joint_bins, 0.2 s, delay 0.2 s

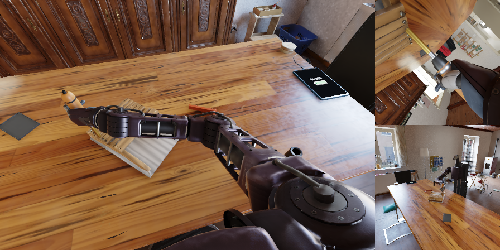R joints 53 14 -69 96 0 -38 -42, 596 126 191, 100 6 -7, -7 98 -20, 0, tips 16 59 95, 18 62 104, 4 35 102, -10 47 101, -23 59 92. Torso joints 626. Base. Head -24 53. Camera 119 -31 578, 55 -24 -80, -41 -91 0

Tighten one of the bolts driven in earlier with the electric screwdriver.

127 128 128 128 127 129 128 0 128 128 128 128 128 128 128 128 128 128 128 128 128 128 128 128 128 128 128 128 128
